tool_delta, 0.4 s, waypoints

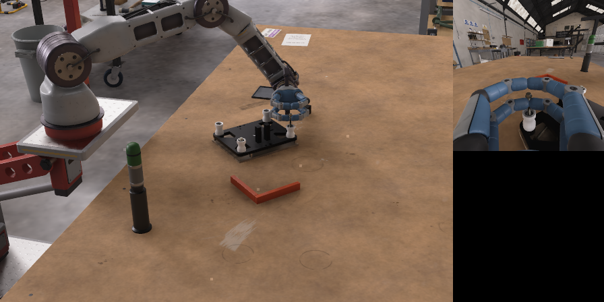R 152 825 1789, 0 0 -100, -100 0 0, 0, tips 18 -7 130, 18 4 130, -18 7 130, -18 -7 130. Base. Camera 928, -2 46 89, 100 4 0

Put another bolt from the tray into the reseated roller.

R497500500t500505497i500491495m500491494r500510494 B500500500
